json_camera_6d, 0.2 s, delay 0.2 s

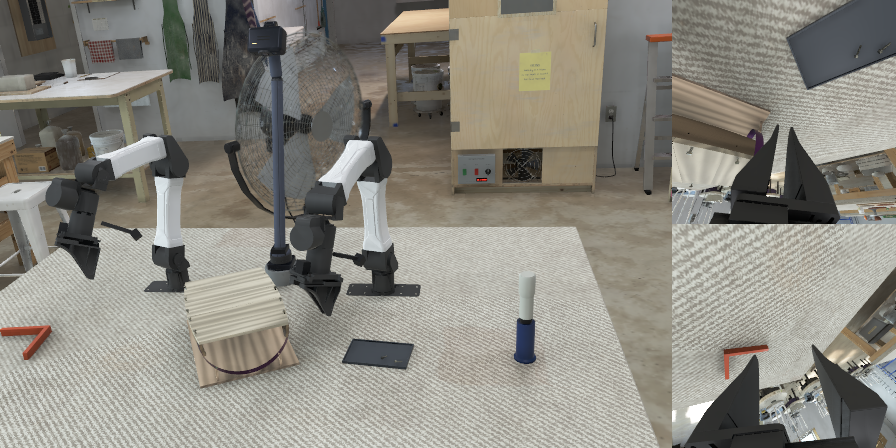R -599 123 1614, -15 98 -11, 41 -4 -91, 69. L -20 195 1498, -15 98 11, 58 17 -79, 14. Camera 852, -8 -92 -37
{"right": {"position": [-0.599, 0.123, 1.614], "rotation": [0.901, 0.188, 0.391, 0.405, -0.043, -0.913], "gripper": 0.069}, "left": {"position": [-0.020, 0.195, 1.498], "rotation": [0.799, 0.052, 0.599, 0.583, 0.174, -0.794], "gripper": 0.014}}

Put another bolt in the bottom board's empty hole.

{"right": {"position": [-0.599, 0.123, 1.614], "rotation": [0.901, 0.188, 0.391, 0.405, -0.043, -0.913], "gripper": 0.069}, "left": {"position": [0.058, 0.241, 1.479], "rotation": [0.746, -0.204, 0.634, 0.663, 0.137, -0.736], "gripper": 0.014}}
